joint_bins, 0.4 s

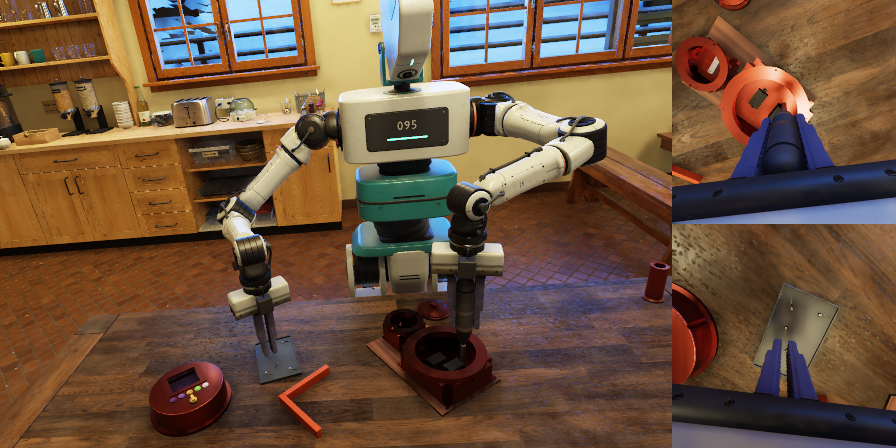R joints 18 49 -22 101 -128 98 173, 413 -369 46, 1 0 -100, -51 86 0, 9. L joints 89 20 -99 85 90 -79 54, 494 64 150, 1 -2 -100, 19 98 -2, 36. Torso joints 404. Base. Camera 1256 -121 718, -91 -7 -40, -3 99 -10

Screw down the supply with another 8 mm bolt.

119 129 127 125 125 117 124 19 127 127 128 126 128 128 127 0 128 128 128 128
